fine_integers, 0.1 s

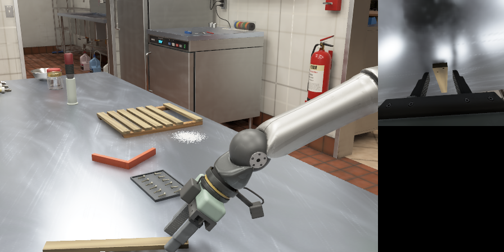R 860 -50 17, 58 -28 -77, 44 90 0, 50. Base. Camera 1175 573 455, -47 -83 -30, -87 49 0
86010,-4989,1719,5499,23898,-1981,5037,0,0,0

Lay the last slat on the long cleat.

86010,-4987,1718,5499,23898,-1980,1037,0,1,0
